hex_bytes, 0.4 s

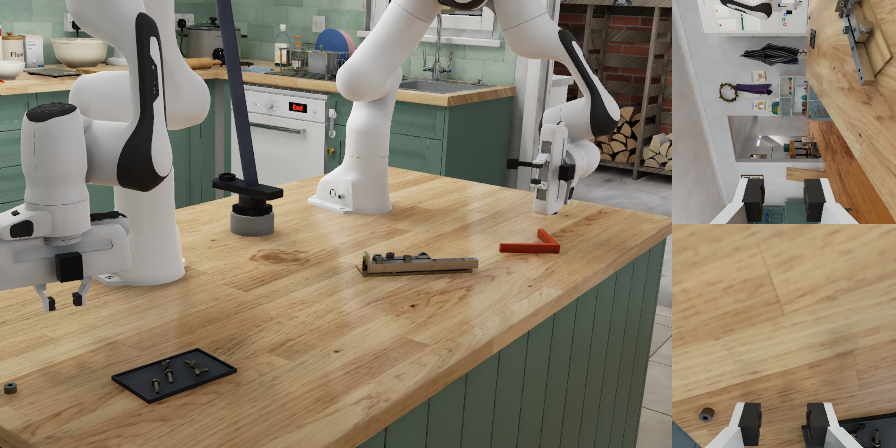R -388 453 1162, 1 100 0, 84 -1 55, 30. L 448 362 1771, -61 0 -79, 0 100 0, 26. Camera 1295, 1 27 96, 100 -3 0

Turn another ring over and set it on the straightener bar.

A174478DC81281299EA088008007FF800800800AD4
